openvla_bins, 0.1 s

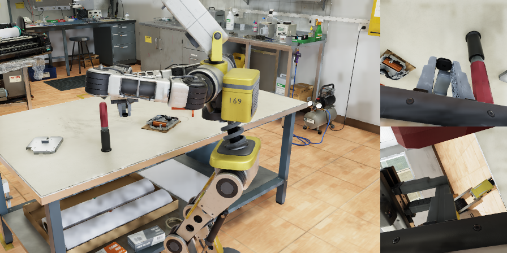R -287 -70 1632, 19 68 -70, -8 73 68, 0. L -277 -57 1616, -8 74 67, -97 9 -21, 24. Base. Camera 730, 1 -93 -37

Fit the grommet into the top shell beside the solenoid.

128 126 130 128 128 127 56 128 128 128 128 128 128 1 128 128 128
